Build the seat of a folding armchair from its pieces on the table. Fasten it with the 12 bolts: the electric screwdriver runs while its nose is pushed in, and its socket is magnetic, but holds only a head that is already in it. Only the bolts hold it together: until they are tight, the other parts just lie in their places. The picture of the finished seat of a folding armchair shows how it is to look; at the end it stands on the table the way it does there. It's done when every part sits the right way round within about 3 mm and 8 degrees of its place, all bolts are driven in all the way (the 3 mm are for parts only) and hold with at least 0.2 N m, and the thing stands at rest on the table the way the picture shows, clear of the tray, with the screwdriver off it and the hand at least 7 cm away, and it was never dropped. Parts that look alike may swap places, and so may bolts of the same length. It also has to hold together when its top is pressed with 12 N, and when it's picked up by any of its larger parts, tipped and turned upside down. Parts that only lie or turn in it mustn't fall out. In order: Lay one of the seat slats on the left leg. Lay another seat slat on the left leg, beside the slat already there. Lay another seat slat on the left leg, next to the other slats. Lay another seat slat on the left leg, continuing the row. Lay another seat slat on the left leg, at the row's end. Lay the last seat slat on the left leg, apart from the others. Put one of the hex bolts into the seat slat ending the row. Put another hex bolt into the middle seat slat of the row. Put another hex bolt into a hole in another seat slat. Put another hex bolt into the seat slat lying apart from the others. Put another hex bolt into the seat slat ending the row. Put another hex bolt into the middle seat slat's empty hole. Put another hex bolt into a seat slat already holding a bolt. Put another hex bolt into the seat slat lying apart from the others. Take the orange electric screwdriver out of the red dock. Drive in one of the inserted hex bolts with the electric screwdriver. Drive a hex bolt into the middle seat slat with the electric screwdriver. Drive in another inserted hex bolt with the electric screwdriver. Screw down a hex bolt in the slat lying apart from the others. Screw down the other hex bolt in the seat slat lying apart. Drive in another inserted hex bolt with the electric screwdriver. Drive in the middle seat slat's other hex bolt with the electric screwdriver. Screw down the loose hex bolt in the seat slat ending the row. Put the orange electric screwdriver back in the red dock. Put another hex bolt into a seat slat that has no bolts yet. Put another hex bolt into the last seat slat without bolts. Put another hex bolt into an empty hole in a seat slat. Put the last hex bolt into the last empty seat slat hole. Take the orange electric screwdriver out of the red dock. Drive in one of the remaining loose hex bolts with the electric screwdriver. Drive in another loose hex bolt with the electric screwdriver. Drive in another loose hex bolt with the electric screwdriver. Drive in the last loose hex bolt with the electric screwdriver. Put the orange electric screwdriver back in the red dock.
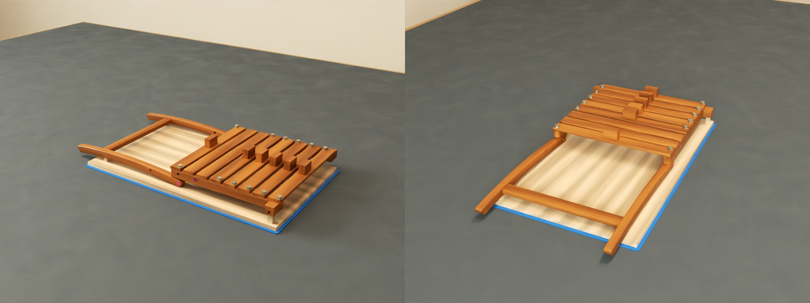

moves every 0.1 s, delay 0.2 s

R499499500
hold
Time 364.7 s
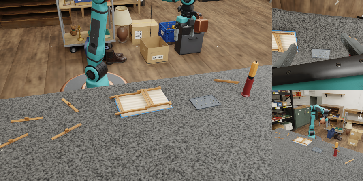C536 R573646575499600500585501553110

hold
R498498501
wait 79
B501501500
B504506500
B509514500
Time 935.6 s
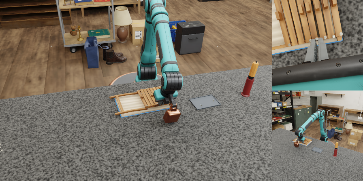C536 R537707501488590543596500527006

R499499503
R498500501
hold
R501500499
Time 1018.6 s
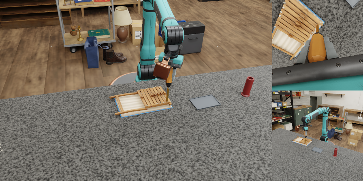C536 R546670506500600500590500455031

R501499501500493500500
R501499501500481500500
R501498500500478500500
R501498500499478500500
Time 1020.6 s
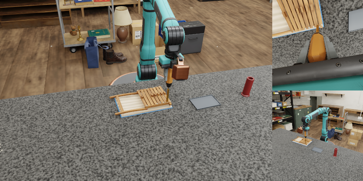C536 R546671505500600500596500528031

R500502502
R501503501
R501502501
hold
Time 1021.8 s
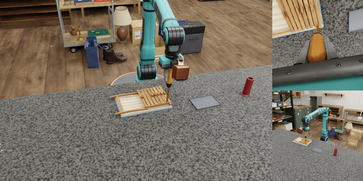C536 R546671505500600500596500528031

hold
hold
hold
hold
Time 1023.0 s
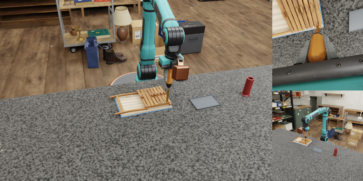C536 R546671505500600500596500528031

hold
R501502502
hold
hold
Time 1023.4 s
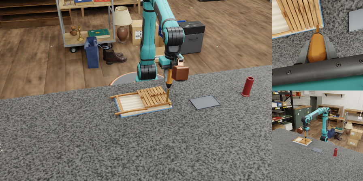C536 R546672505500600500596500528031

R500502501
hold
hold
hold
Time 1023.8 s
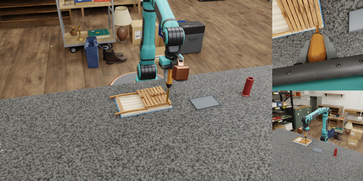C536 R546672505500600500596500528031

hold
hold
R500502501
hold
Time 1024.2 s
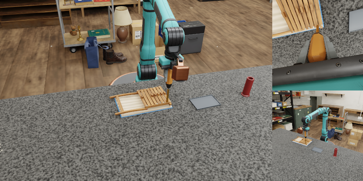C536 R546672505500600500596500528031

hold
R501502501
hold
hold
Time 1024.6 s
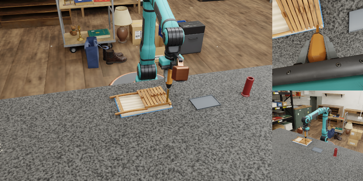C536 R546672505500600500596500528031

R500502501
hold
hold
hold
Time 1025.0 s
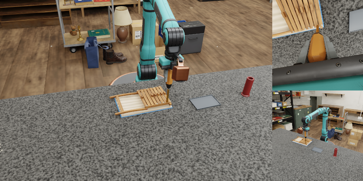C536 R546672505500600500596500528031

hold
hold
hold
hold
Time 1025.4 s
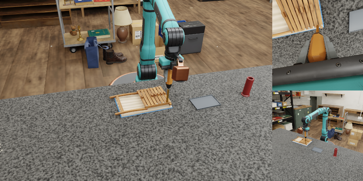C536 R546672505500600500596500528031

hold
hold
hold
hold
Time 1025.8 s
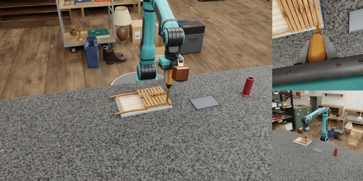C536 R546672505500600500596500528031

hold
R500502502
R500493502
R500480501
R501477501
R500483501
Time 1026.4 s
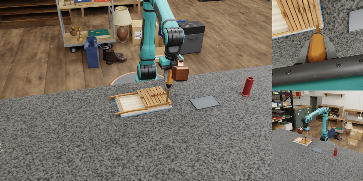C536 R546671505500600500596500528031

hold
hold
hold
hold
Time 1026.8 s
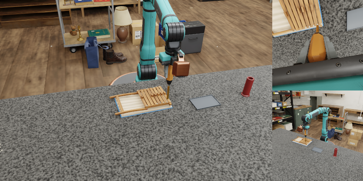C536 R546666505500600500596500528031

hold
hold
hold
hold
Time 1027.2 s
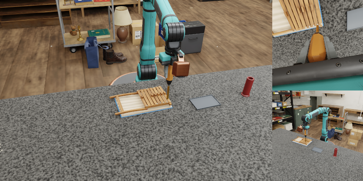C536 R546666505500600500596500528031

hold
hold
hold
hold
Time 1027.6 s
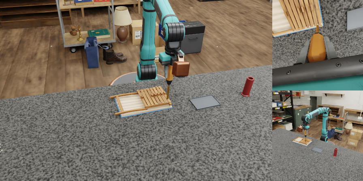C536 R546666505500600500596500528031

hold
hold
hold
hold
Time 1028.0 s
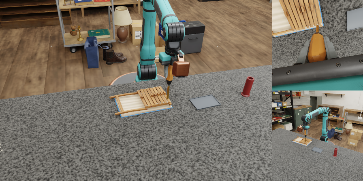C536 R546666505500600500596500528031

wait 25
R497498499
R488498494
R480500488
R478504487
R483506489
R490504495
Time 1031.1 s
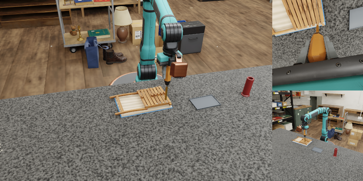C536 R541667502501600500596499528031

hold
hold
hold
hold
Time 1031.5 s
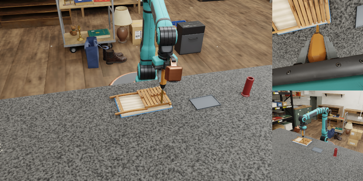C536 R538669500500600501596499528031

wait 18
R499498504
R498499509
R497499511
R498498509
R499499505
